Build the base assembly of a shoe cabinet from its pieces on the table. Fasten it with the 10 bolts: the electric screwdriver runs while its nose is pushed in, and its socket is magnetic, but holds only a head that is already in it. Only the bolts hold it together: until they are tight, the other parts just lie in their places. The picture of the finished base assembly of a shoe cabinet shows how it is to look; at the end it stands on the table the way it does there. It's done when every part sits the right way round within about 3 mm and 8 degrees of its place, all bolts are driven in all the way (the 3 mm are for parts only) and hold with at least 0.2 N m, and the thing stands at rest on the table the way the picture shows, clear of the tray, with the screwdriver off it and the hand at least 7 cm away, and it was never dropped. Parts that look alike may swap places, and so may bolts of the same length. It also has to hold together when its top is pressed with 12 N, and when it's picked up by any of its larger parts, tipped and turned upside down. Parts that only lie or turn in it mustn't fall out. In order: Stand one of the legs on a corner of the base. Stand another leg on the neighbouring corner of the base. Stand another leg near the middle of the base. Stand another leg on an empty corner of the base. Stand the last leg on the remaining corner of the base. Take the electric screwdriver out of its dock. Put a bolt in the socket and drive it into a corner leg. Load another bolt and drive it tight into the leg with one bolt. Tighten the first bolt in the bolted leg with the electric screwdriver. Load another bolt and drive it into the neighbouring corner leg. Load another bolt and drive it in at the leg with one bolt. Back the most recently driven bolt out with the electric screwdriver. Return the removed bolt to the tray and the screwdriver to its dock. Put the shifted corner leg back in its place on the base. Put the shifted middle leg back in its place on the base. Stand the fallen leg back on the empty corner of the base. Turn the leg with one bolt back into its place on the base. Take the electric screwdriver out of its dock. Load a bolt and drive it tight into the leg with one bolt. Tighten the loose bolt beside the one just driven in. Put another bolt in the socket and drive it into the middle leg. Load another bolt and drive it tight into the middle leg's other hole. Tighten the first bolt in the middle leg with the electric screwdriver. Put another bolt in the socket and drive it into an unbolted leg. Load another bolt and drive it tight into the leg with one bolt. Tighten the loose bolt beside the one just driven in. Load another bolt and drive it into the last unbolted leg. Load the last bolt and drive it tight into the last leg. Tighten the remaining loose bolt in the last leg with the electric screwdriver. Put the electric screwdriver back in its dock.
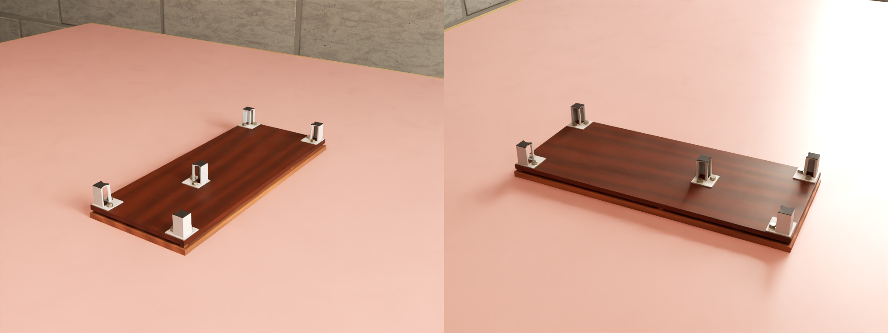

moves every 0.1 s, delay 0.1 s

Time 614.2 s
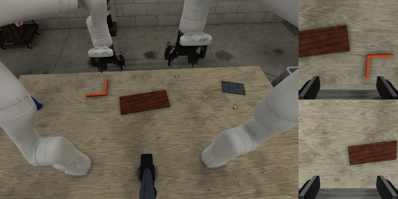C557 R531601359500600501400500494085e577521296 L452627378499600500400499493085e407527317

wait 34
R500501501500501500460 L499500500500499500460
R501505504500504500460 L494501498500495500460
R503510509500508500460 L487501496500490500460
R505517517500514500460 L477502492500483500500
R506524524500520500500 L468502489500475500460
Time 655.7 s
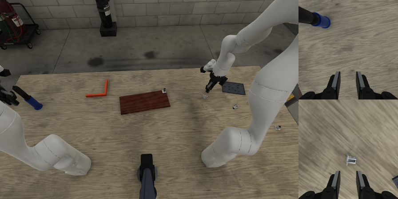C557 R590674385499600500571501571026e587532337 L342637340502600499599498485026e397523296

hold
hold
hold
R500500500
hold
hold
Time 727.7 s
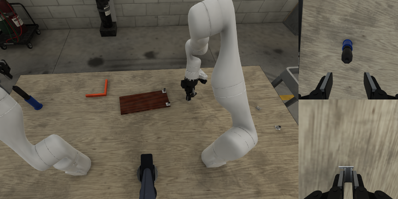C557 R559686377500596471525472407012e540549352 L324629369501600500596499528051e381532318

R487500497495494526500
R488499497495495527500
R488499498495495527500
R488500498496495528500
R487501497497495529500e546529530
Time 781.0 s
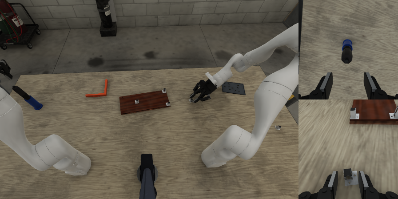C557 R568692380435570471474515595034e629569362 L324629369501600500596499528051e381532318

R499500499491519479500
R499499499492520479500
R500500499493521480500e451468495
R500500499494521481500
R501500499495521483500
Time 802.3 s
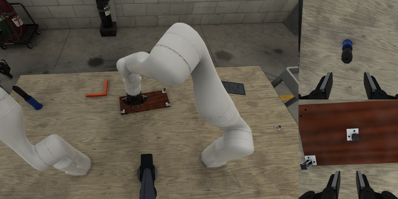C557 R482679360499600500599501514026e511547310 L324629369501600500596499528051e381532318

R556499506500503500500
R555498506500504499500e523486506
R554498506500504499500
R555499505500504499500
R557500503500503500500
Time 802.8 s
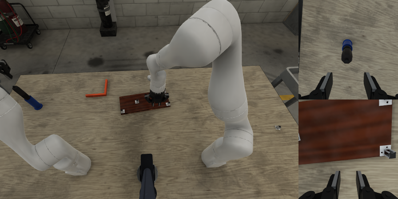C557 R511679363499600499600501507026e525538315 L324629369501600500596499528051e381532318

R557500500500503500500
R557499498500504499500
R556499497500504499500
R556499499500504500500e525492507
R556498499500503500500
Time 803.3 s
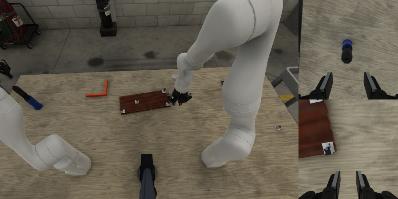C557 R542678362499600499600501501026e541532320 L324629369501600500596499528051e381532318

R556498498500503499500
R556499497500504499500
R556499497500504499500
R557499495500504499500
R557499493500504500500
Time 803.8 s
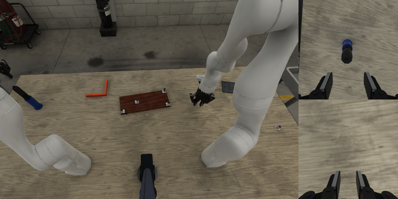C557 R575677360499600500600501494026e559529325 L324629369501600500596499528051e381532318

R557499491500504500500
R556499490500503499500
R555499489500503499500
R554499489500504499500e524502509
R554499491500504499500
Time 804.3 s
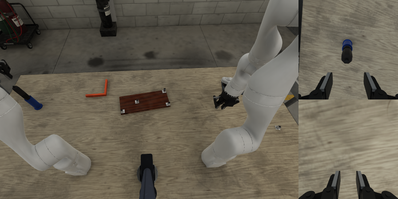C557 R602677355499600500599501488026e573528328 L324629369501600500596499528051e381532318

R554498490500504500500
R555498489500504500500
R555498488500504499500
R555498486499503499500
R555498485499503500500
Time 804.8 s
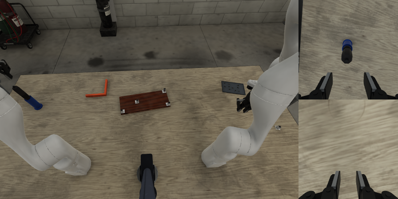C557 R634676348499600500598501481026e591531333 L324629369501600500596499528051e381532318

R554499484500504500500e532510509
R553500483500504500500
R554500482500504500500
R554499482500504500500
R554499482500503500500
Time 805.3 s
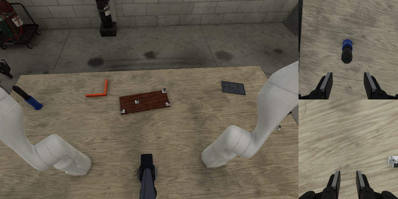C557 R663675339499600499597501474026e610537336 L324629369501600500596499528051e381532318

R551499483500503499500
R544500484500503499500
R534500487500502500500
R524500491500502500500e516509501
R515499495
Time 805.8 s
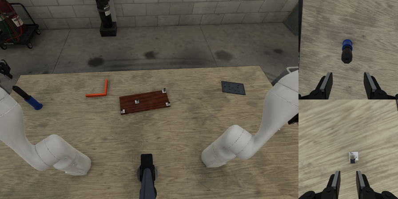C557 R683675331499600499595501470026e623543335 L324629369501600500596499528051e381532318

hold
hold
hold
hold
hold
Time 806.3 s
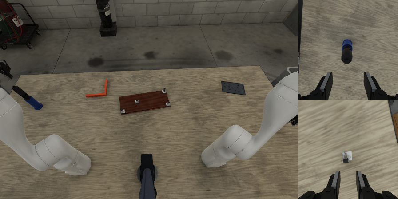C557 R685675331499600499595501469026e625544335 L324629369501600500596499528051e381532318

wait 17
R500500500500500500503
R499504500500499500503
R498511501500497500497
R497520501500495500500
R497526502500494500500
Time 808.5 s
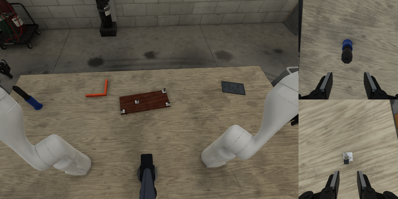C557 R685677331499600499596501471029e626545336 L324629369501600500596499528051e381532318

R497525501500496500500
R499517501
R501508500
R500503501
hold
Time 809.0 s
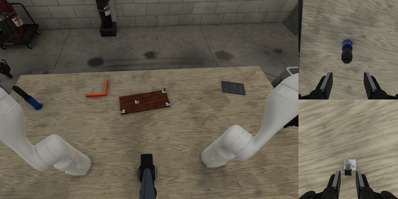C557 R684687332499600499597501477025e631549337 L324629369501600500596499528051e381532318

hold
hold
R500500500
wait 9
R500501500
R500503500
R500506500
R500508500
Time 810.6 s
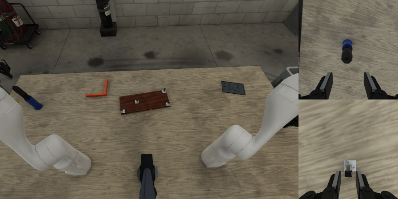C557 R684688332499600499597501477025e632549337 L324629369501600500596499528051e381532318

R500509500
R500509500500501500500
R500508500
R500506500
R500503500
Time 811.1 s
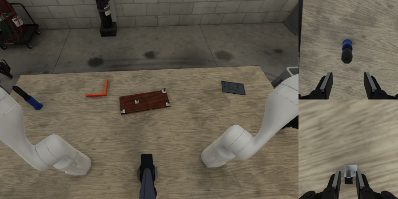C557 R684693332499600499597501476025e634552338 L324629369501600500596499528051e381532318

hold
R500500501501500500475
hold
hold
R500500500
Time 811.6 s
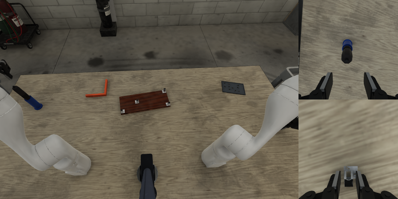C557 R684693332499600500597501476015e635552337 L324629369501600500596499528051e381532318

hold
hold
R500500500
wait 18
R500498500
R500495500
R501490500e492496503
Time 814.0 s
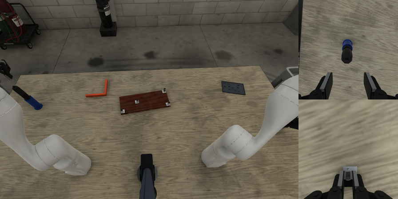C557 R684693332499600500597501476012e635552337 L324629369501600500596499528051e381532318

R500484500
R498479500
R492478502499501500500
R482481504499503500500
R471485506500504500500
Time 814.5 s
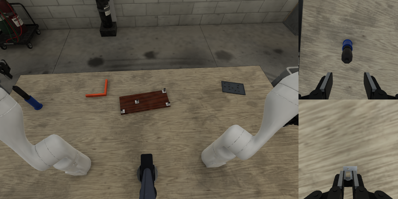C557 R682683332499600500597501475012e628547337 L324629369501600500596499528051e381532318

R461491507500505500500
R452496511499506500500
R446497513499507500500
R445497512500508500500
R445496511500508500500
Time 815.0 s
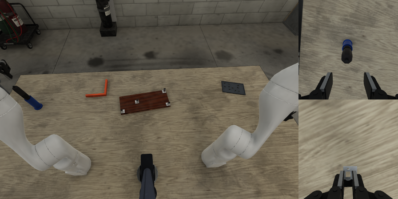C557 R655679338500600500593500462012e607536336 L324629369501600500596499528051e381532318

R446495512500507501500e458488498
R448495513499507500500
R450495513499507500500
R451495513499507500500
R452496512500507501500
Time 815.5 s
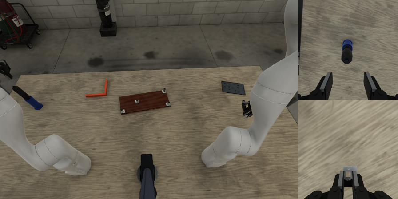C557 R630677344500600500587500451012e589531335 L324629369501600500596499528051e381532318

R452498511500506501500
R454497510500506500500
R455496509500506500500
R456496508500506500500
R457497507500506501500
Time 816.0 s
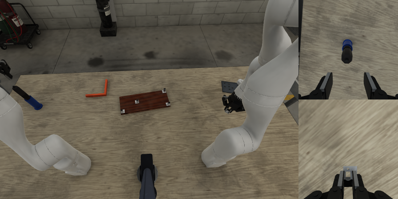C557 R603675350500600500580500440012e569528326 L324629369501600500596499528051e381532318

R458496509500506501500
R458496509500505501500e475499487
R458497509500505500500
R458499509500506500500
R456499509500506500500
